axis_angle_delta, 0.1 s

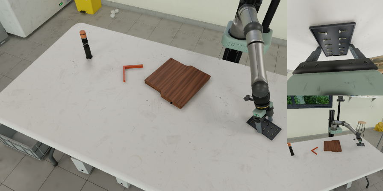R 776 270 777, 18 43 -88, -92 39 0, 96. Base. Camera 1635 2 1849, -56 -29 -77, -42 91 -3

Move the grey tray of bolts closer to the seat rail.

position: -0.7 -0.9 1.3; rotation: 0.07 -0.15 -0.99 3.0; gripper: 8.2
base: 0.0 0.0 0.0
